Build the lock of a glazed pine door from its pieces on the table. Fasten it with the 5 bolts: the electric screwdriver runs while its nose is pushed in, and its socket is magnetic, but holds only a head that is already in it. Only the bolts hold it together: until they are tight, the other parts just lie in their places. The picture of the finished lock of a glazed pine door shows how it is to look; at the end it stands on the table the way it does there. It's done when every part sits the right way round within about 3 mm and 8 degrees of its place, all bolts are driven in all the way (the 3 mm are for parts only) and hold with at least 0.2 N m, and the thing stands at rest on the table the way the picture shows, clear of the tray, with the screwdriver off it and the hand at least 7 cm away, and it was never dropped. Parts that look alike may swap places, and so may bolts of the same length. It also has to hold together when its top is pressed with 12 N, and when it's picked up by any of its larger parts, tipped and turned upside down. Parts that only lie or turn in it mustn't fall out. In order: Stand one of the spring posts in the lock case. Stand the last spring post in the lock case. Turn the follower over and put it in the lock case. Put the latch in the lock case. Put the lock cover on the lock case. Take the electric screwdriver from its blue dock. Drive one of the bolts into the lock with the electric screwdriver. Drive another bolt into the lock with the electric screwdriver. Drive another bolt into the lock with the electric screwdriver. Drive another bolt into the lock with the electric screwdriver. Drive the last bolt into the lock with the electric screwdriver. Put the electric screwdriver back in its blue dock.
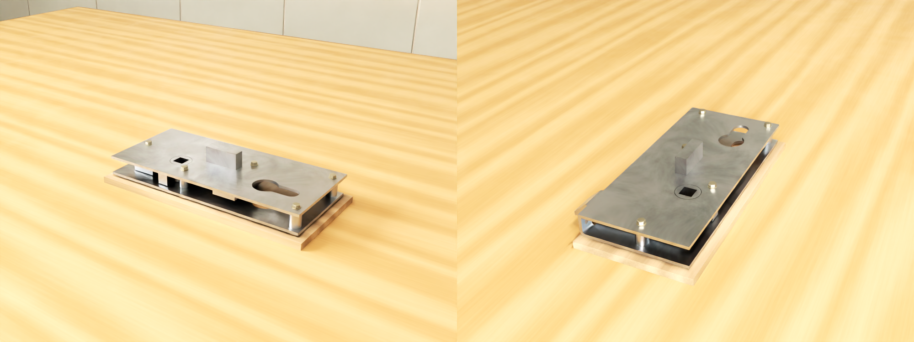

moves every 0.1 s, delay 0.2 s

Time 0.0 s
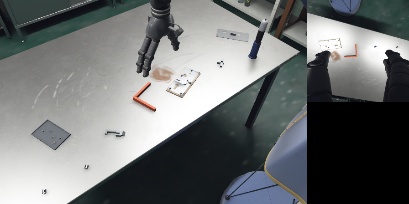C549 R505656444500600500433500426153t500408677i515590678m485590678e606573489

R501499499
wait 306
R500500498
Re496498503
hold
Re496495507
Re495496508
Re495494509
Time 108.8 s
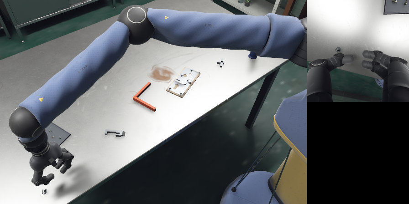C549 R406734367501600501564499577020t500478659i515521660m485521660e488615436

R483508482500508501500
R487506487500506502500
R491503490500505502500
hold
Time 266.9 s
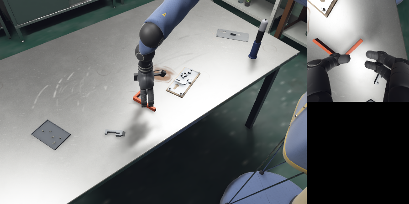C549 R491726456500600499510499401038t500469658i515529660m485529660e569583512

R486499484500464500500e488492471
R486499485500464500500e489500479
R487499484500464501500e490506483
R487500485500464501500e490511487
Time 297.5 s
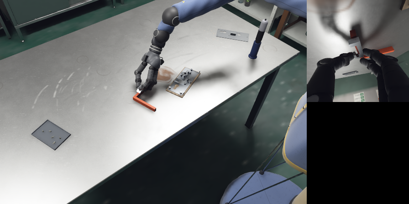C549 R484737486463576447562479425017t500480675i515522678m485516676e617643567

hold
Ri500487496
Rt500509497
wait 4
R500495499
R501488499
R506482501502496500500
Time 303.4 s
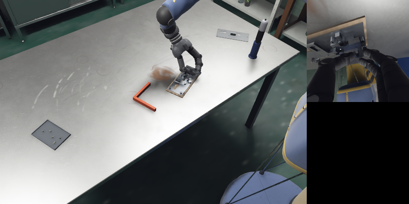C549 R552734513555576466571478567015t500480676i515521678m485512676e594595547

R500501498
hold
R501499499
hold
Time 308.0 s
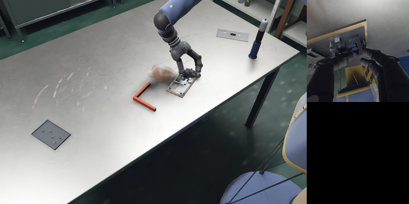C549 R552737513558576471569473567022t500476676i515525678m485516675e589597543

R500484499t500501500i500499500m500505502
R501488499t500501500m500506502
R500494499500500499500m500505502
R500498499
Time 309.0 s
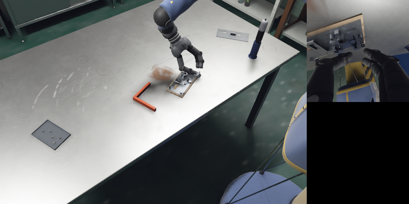C549 R552731513559576471569472567028t500474677i515525678m485524678e590593542

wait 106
R500496499
R500491499
R500486498
R501483498
R501487499
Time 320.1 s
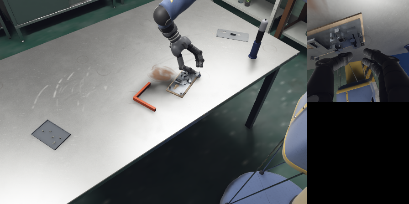C549 R552729513559576471569472567028t500474677i515525678m485524678e590592542

R500493499
hold
hold
hold
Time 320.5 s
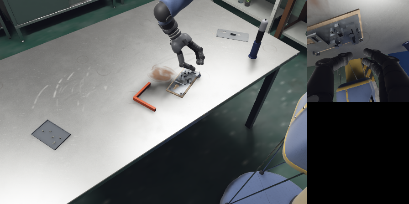C549 R552725513558576471569472567028t500474677i515525678m485524678e592588541

hold
Rm500501500
Rt500492503i500508503m500509503
Rt500476506i500527506m500528506
Rt500451504i500550503m500550503
Rt500445497i500552497m500552497
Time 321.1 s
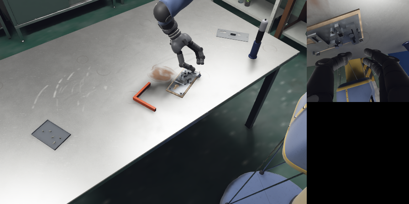C549 R552725513559576471569472567038t500470678i515529680m485529680e591588541

Rt500463495i500536495
Rt500481495i500520495m500520495
Rt500491497
hold
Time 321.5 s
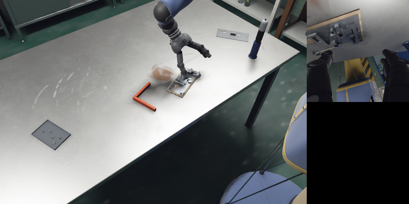C549 R552725513559576471569472567149t500413679i515585680m485584680e591588541

Rt500498499
hold
R502499501501501500500t500506500i500495500m500495500
R508499508505506500500t500513500i500488500m500488500
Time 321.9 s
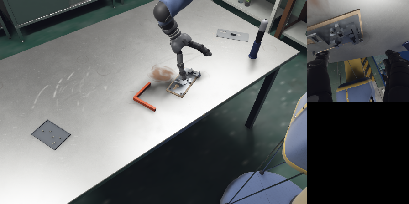C549 R552725513559576471569472567153t500407676i515590678m485590678e591588541

R514499515509511500500t500512500i500489500m500489500
R521498523513516500500t500510499i500490499m500490499
R525498529516519499500t500507500i500490500m500490500
R528499534518522499500t500506500i500489500m500489500
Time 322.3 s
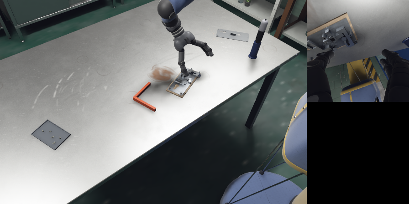C549 R556725518555578471576467556135t500420677i515578679m485578679e597588546

R530499536519525500500t500506500i500489500m500489500
R531497538519527500500t500507500i500489500m500489500e552499529
R532496539519527500500t500507500i500489500m500489500
R531497538518527500500t500508500i500489500m500489500
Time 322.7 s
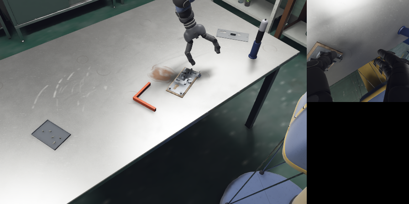C549 R566725531548584475588457522116t500428677i515566678m485566678e617588560

R531498537517528501500t500508500i500489500m500489500
R531498538516529502500t500509500i500489497m500488497e555504518
R532499538515529502500t500509500i500488492m500488492
R531499537514529502500t500509500i500488486m500488486
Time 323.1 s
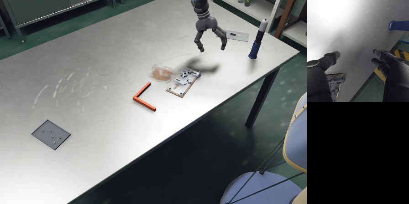C549 R581725551536591480585460467090t500439677i515551678m485551678e641588571

R531499537514529502500t500509500i500488485m500488485e554509512
R532500538513530503500t500511492i500489490m500490490
R531502538512530503500t500512488i500490496m500490496
R532505538511530504500t500512484i500490499m500490499e554517506
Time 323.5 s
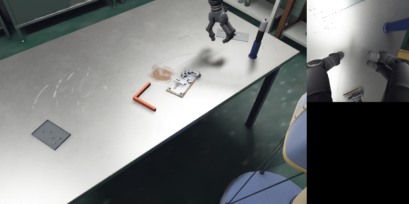C549 R594725568525596486562473427062t500450676i515534662m485534662e666591577

R531508537510529504500t500511489i500495500m500495500
R530511536509530505500t500509494i500495500m500495500
R528513534508528505500t500507498i500496500m500496500e550531501
R525514530507525505500t500505500m500497500e546537500
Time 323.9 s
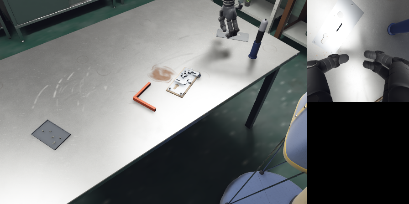C549 R607729585514599492524489404036t500466659i515524660m485524660e691597580

R522515527505522504500t500504500e540538498
R519513522504519504500
R516510518504515503500t500504499i500498499m500497499
R512506514503512503500t500508497i500494497m500494497
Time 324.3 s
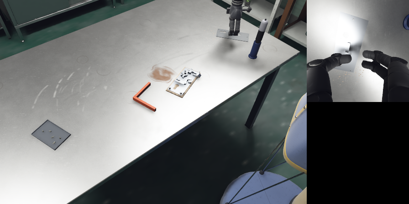C549 R617736599505600496488497401026t500473659i515521660m485521660e711612580

R509506510502509502500t500510496i500493497m500492497
R505503505502505501500i500495498m500495498
Rt500497503i500505502m500505502
Rt500495504
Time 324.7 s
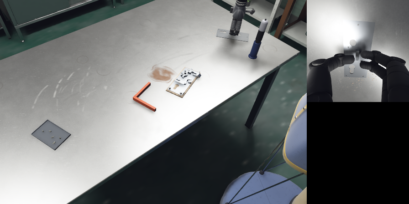C549 R622739605501600499471499404011t500482655i515515658m485515658e720618579

hold
hold
hold
hold
hold
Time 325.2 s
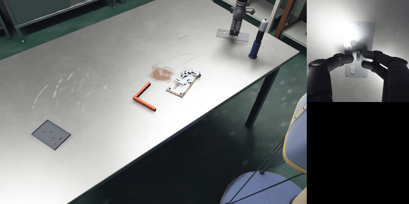C549 R622739605500600500471500404021t500478659i515521660m485521660e721618579

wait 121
R499499499
R498501499e499506501
R499503499
R500504499
R500503499
R500503499
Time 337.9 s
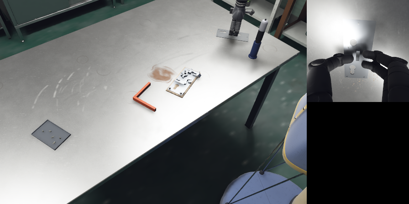C549 R621741605501600500471500404021t500478659i515521660m485521660e720620579

R501503499
R501503499
R500504499
R500504499
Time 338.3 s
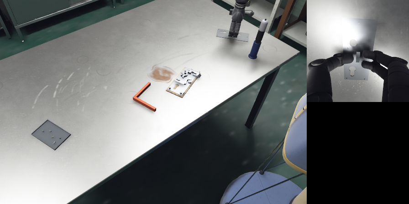C549 R621743605501600500471500404021t500478659i515521660m485521660e719620579

R500502498
R500500498
R500499499
R500500499
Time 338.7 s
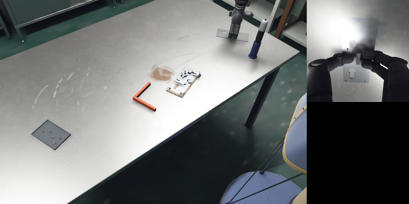C549 R621745605501600500471500404021t500478659i515521660m485521660e719620579

R500501499
R500498499
hold
hold
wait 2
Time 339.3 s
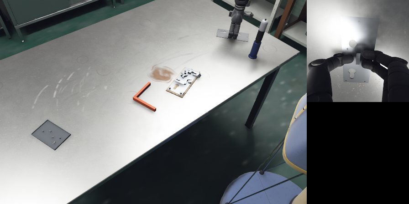C549 R621745605500600500471500404021t500478659i515521660m485521660e719621579

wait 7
Rt500505500i500496500m500496500
Rt500506500m500495500
Ri500495500
Rt500504500i500495500m500495500
Ri500495500m500495500
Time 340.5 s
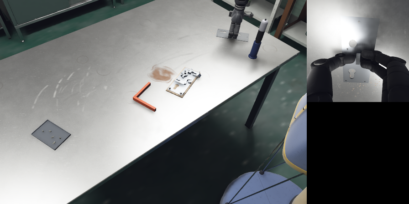C549 R621745605501600500471500404013t500483659i515517660m485517660e719621579

Rt500503500i500495500m500495500
Rt500502498i500498499m500498499
R501499499t500508494i500493496m500493496
Rt500515489i500488492m500488492
Rt500516489i500487492m500487492
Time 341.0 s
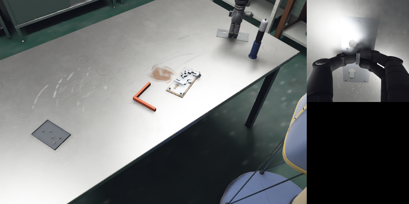C549 R621745605500600500471500404007t500485659i515514661m485514660e719621579

Rt500516490i500486492m500486492
Ri500485492m500485492
Rt500516490
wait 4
Rt500510494i500491495m500491495
Rt500502499i500498499m500498499
Rt500499500i500501500m500501500
Rt500497500i500503500m500503500
Rt500496500i500504500m500504500
Rt500494500i500506500m500506500
Ri500506500m500506500
